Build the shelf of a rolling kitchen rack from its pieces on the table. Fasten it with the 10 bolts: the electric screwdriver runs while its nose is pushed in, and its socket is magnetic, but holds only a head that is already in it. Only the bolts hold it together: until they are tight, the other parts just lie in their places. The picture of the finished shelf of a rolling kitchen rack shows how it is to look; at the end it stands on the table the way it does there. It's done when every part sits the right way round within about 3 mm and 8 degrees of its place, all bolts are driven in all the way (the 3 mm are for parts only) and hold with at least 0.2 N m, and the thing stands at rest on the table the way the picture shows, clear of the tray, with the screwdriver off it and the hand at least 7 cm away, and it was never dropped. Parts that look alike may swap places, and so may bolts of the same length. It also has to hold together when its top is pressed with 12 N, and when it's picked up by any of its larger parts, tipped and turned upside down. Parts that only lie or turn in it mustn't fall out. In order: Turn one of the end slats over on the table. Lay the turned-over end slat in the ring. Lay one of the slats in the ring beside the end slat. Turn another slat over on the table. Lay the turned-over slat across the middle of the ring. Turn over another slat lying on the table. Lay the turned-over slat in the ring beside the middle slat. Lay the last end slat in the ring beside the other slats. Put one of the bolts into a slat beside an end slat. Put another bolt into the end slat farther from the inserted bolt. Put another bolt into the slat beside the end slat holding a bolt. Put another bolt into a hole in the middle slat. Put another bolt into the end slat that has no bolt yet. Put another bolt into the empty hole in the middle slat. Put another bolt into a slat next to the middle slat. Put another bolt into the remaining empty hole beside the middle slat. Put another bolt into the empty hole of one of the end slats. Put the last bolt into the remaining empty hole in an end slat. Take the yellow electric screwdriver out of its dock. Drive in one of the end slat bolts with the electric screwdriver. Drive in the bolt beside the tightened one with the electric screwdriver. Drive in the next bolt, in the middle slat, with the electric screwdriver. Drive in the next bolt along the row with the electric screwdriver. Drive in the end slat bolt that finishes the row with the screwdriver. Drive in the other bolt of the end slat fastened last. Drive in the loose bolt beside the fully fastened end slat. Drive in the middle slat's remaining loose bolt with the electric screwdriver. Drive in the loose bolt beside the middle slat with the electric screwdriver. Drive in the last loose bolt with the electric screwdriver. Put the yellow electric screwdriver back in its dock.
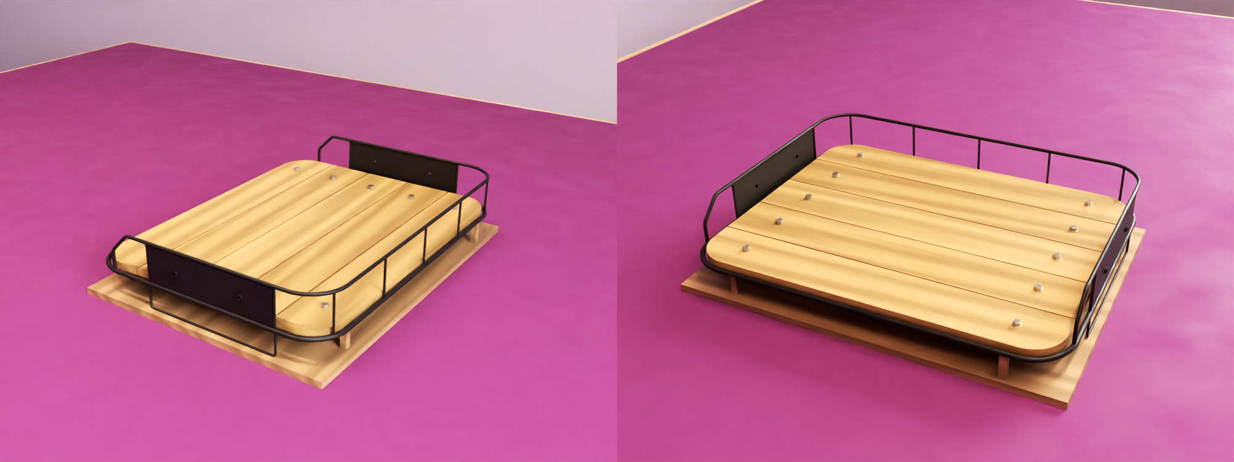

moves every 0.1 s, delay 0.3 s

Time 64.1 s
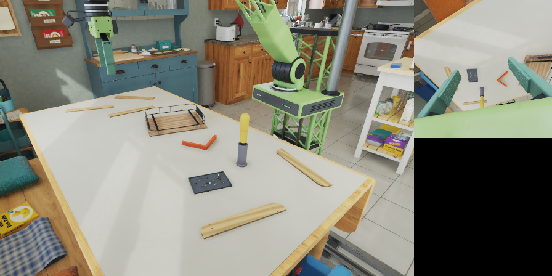C527 R427539447499600502448498585104e514445517

B499463581
B497464580
B495466577
B493468573
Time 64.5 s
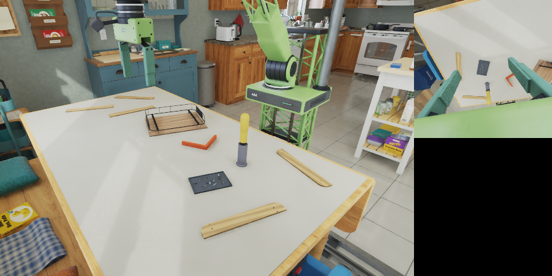C527 R464539414499600502426498568104e531445504

B492471569
B491474563
B491478556
B491481550
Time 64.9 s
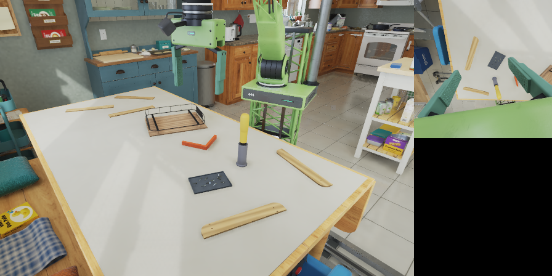C527 R500539399498600501414498551104e544445501

B492485542
B494488533
B495492524
B497495515
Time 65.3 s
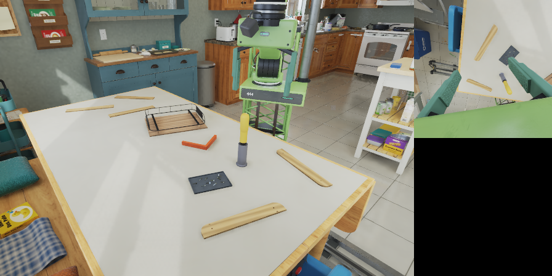C527 R534539393498600501407498536104e560445501

hold
hold
hold
hold
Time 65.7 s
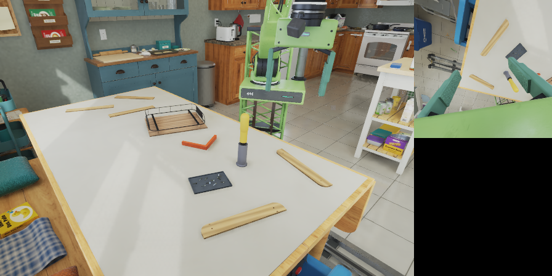C527 R550539393498600501404498528104e568445502

hold
hold
hold
hold
